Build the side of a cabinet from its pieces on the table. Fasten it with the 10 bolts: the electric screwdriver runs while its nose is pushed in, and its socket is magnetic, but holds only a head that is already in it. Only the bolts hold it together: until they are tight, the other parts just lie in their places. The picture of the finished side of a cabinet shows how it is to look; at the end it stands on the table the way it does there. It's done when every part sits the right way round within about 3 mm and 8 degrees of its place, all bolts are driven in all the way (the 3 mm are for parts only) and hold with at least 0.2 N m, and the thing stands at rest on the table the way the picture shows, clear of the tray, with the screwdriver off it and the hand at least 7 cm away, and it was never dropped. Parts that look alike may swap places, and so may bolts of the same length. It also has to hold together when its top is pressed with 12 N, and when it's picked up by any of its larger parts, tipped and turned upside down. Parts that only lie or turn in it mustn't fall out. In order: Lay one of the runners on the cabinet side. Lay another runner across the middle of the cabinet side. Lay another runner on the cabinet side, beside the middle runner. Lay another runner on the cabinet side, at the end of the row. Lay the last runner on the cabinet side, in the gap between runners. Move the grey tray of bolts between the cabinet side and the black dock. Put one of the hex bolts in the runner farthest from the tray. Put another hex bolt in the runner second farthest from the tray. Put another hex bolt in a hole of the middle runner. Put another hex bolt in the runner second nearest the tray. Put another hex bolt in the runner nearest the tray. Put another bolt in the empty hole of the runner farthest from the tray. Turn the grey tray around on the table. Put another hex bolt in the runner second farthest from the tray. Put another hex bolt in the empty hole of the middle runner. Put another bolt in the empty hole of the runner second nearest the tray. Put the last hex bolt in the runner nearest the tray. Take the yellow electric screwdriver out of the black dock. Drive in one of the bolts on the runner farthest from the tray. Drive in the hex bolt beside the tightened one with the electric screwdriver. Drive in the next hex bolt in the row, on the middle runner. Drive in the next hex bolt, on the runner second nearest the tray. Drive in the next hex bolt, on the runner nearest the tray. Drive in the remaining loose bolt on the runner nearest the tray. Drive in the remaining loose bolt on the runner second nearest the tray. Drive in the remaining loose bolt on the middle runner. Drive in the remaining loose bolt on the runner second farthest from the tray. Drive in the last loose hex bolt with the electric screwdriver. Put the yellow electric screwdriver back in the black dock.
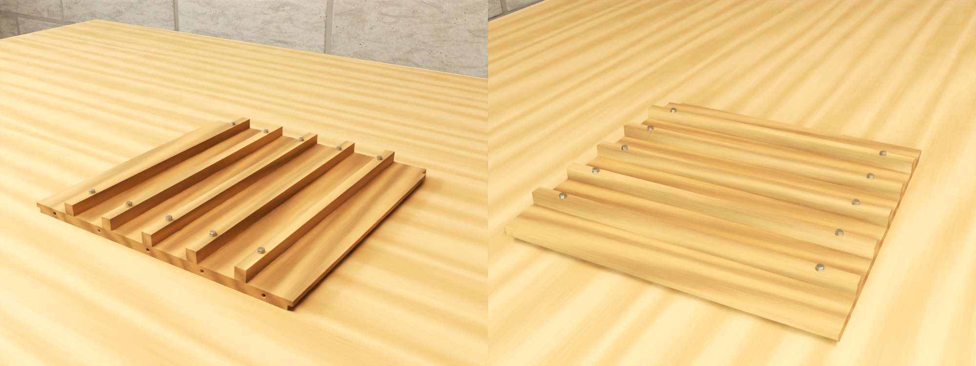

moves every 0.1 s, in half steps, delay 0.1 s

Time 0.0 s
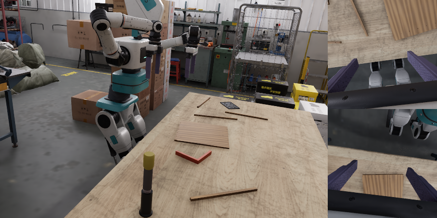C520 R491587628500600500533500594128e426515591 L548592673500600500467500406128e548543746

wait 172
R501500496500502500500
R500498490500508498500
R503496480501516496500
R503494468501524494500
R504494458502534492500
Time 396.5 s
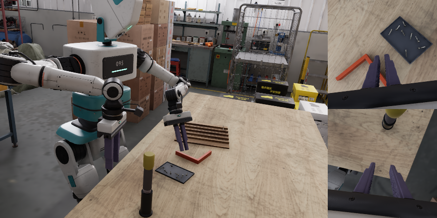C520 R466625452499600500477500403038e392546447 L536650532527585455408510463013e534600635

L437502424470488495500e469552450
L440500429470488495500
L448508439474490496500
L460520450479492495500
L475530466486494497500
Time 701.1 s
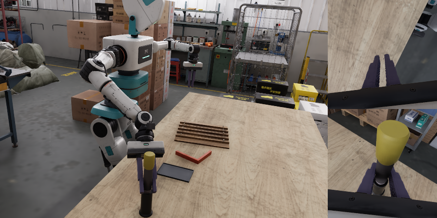C520 R499640437514562423402499482030e433561524 L558624721500600500402500481013e514560783

R502482500 L502502492502492500500
R501464502 L501504486504486501500
R498448501 L503508480505478503500
R496436499 L504508474507472504500
R497428497 L507508471509468504500
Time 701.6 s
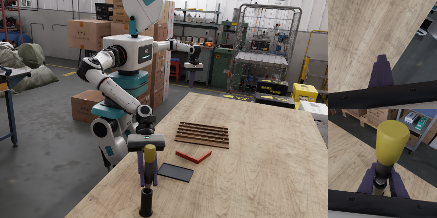C520 R499632437514562423402499482030e430560524 L558625717498600503405499468000e519560780

R501426502 L506510466509464504500
R510430509500498500500 L504512466509464504500
R524442520500494500500 L504512466509464504500
R540460532498488500500 L504510466509464504500
R558476544498484500500 L504510466509464504500
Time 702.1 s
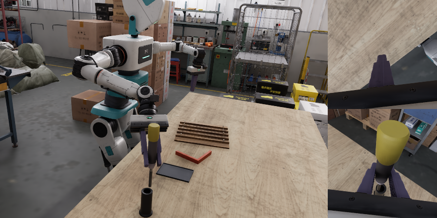C520 R502614440517562423402500478030e424559525 L560628708492599511422500438000e531561770

R571490555500480500500 L506510466509464506500
R581498566500476500500 L506510466509464506500e533498456
R582502570500476500500 L504510464509466504500
R582502570500476500500 L505510462507466504500
R582502570500476500500 L504510464507464504500
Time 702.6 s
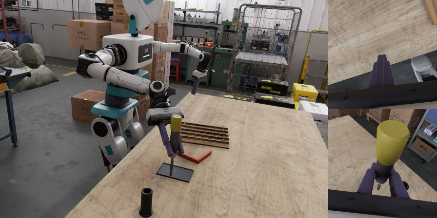C520 R523613457532562428409499459030e429556524 L561631698482597515447504415000e541561758

R582500572500476500500 L506510464505464505500
R577498577502476499500 L505510462504464507500
R570498580502476499500 L503510462502464509500
R565498585500474500500 L501510459502466509500
R561498590500474500500 L503510460502466511500
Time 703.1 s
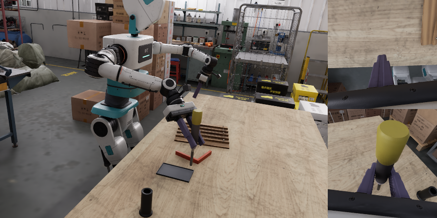C520 R544614478547562437421499439030e437556524 L562634688470595512479506402000e547564747

R558500594500476500500e528492502 L505510462502464511500e511504472
R557504593500476500500 L505508462500464508500
R555502593500474500500 L505506460500464508500
R551502592500474500500 L505508460502464511500
R549498591500474498500e532490505 L505510460502464511500
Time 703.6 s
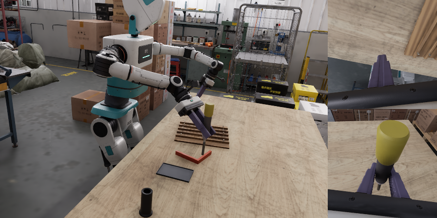C520 R560614503561562450437499422030e445555524 L563636677459591501512507401000e550566739

R546498595502474500500 L505510460500466508500
R539498597500476500500 L505510462500466508500
R532502602500474500500 L505510460500464510500
R528502601500474500500e527496506 L505510460500464510500
R526502602500474500500 L506508458498464508500
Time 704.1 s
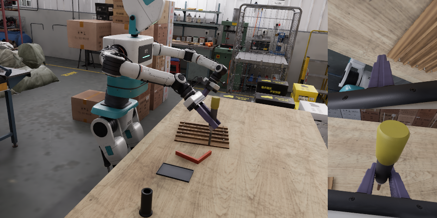C520 R571615530571562466458499409030e454554526 L565639666452587487544511411000e551570733

R525502606500474500500e533494510 L506508458496464507500
R523504606502474500500 L506508458494464509500
R519500605502474500500e534496512 L510508457492464506500
R511500605500474500500 L510508457492464506500
R502502607500472498500e528498513 L508508457492464506500
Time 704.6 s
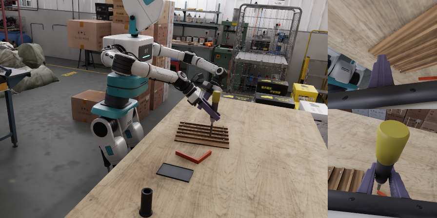C520 R577616559577562485481499402030e463553529 L567641654453582467570512430000e550575733

R494504607500472498500 L508510457492464506500e495512513
R488500606500472500500 L510506457490464506500
R485500607502472500500 L512506458490464508500
R485502607502472500500e531500515 L511510460492464508500
R486500606500472500500 L511508460492464506500
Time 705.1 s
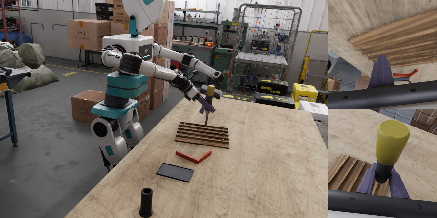C520 R574617589578562506508500400030e471553532 L569644642462575446589514457000e549579735

R480498606500472500500e534498520 L509508459492464506500
R472502604500474500500 L511512461492466506500
R466502603500472500500e530500521 L510518463493472504500
R459502599500472500500 L508526473495478505500
R453500596500472500500e525498518 L504534482497484503500
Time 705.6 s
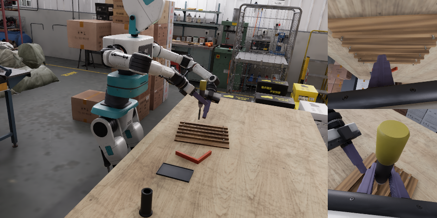C520 R567618617574562526533499406030e480553538 L572648632476570432597518484000e547583738

R451498596502470500500 L502532490498490500500
R449502595502470500500e530500523 L499532496e497510495
R451506589500472500500 L502524499
R455514578500476500500
R465522562500482500500e526518522
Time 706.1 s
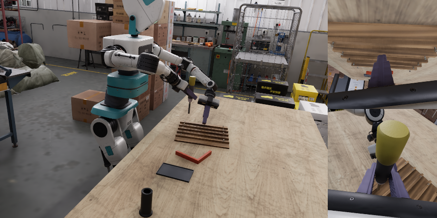C520 R554619643565562544557499418030e488554544 L573656630480569430598518490000e546587736

R476530542500488500500
R486534524502492500500 L500500502
R494530509
R496524501 L498500500
R499512498
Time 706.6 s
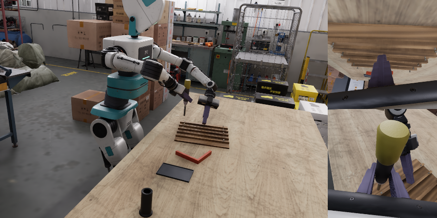C520 R549627651561561550564500423030e492561548 L573656630480569430598518490000e546588736

hold
hold
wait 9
L500502500
L502506500
L502510500
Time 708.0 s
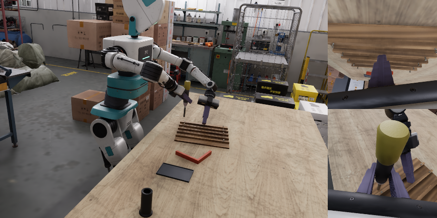C520 R549629651561561550564500423030e492563547 L573656630480569430598518490000e546588736

L502512500
L501512502500498502500
L500510502
L498510500
L500510500
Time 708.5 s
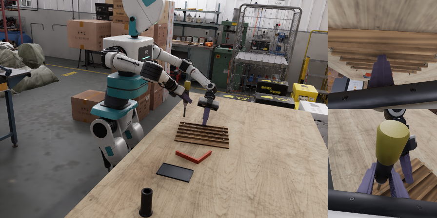C520 R549629651561561550564500423030e492563547 L573659630480569430598519491000e545590736

L500510500
L500508500
L500506500
L500504500
L500504500
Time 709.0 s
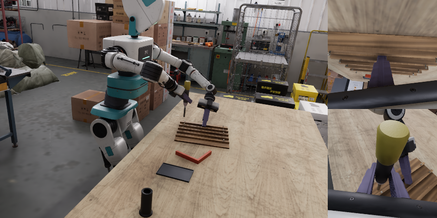C520 R549628651561561550564500423030e492563547 L573661630480568430598519491000e545591735

L500506500
L500508500
L500500500
hold
hold
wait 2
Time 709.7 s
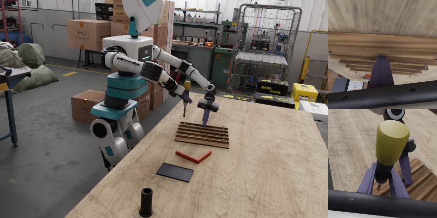C520 R549629651561561550564500423030e492563547 L573661630480569430598519491000e545591735

hold
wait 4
L500506500
L500512500
L500516500
L500518500
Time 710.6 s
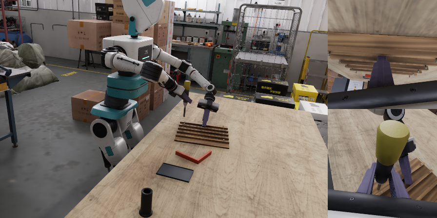C520 R549628651561561550564500423030e492563547 L573661630480568430598519490000e545591735

hold
L498520501502500499500
hold
hold
Le491522496
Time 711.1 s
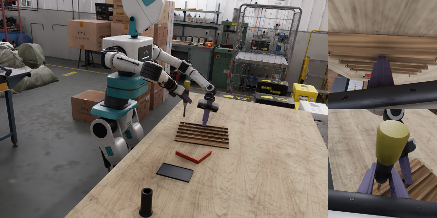C520 R549628651561561550564500423030e492563547 L573661630481568429598518490000e545592735

L498522501
L498524501
hold
L498526501
hold
hold
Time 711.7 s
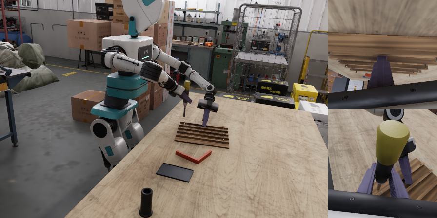C520 R549628651561561550564500423030e492563547 L573661630481567429598518490000e544594735

hold
hold
hold
hold
hold
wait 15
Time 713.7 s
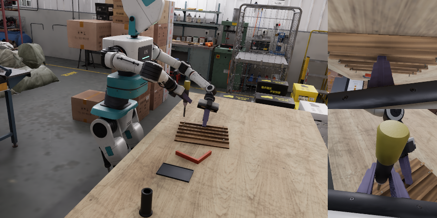C520 R549628651561561550564500423030e492563547 L573661630481567429598518490000e544594735

hold
hold
hold
hold
hold
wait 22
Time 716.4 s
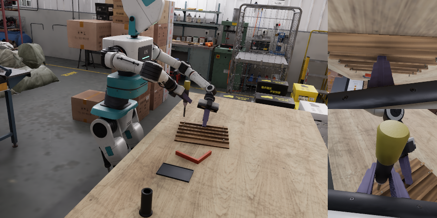C520 R549628651561561550564500423030e492563547 L573661630481567429598518490000e544594735

hold
hold
hold
hold
hold
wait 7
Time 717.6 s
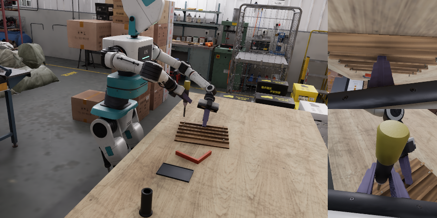C520 R549628651561561550564500423030e492563547 L573661630481567429598518490000e544594735

R502500499
R506502493
R509506486
R512508484
R509508486e490514491
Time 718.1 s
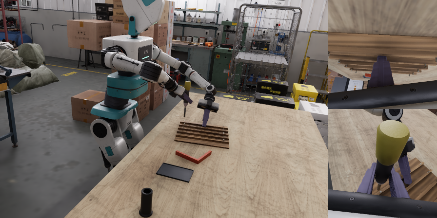C520 R550629650561561550564500423030e491563547 L573661630481567429598518490000e544594735

R506510491
R503510495e493522496
R504510499
R502510499
R500506500
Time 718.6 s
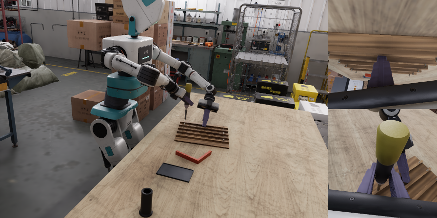C520 R551632648561561550564500423030e489568545 L573661630481567429598518490000e544594735

L497528503
hold
hold
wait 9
R502504499
R502506499
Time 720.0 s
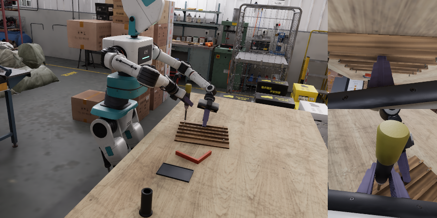C520 R551632648561561550564500423030e489568545 L573661630481567428598518490000e544594735

R502506499
R500506498
R500506498
R502508499
R502508499
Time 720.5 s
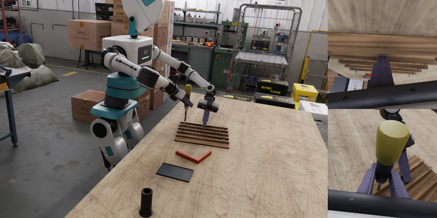C520 R551633648561561550564500423030e489569545 L573661630481567428598518490000e544594735

R502508499
R502510499
R502510499
Re494518499
R502510499
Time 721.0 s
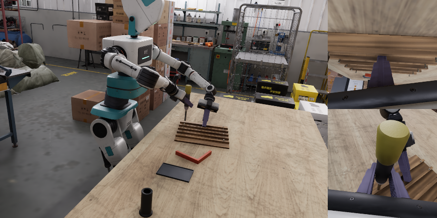C520 R551634648561561550564500423030e489570545 L573661630481567428598518490000e544594735

hold
R503510497
R503510497
hold
hold
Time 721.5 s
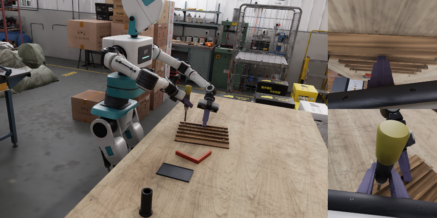C520 R551634648561561550564499423030e488572545 L573661630481567428598518490000e543594735

hold
hold
hold
hold
hold
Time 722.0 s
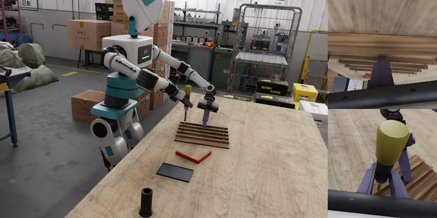C520 R551634648561561550564499423030e488572545 L573661630481567428598518490000e543594735

R502510499
R502512499
R502514499
hold
hold
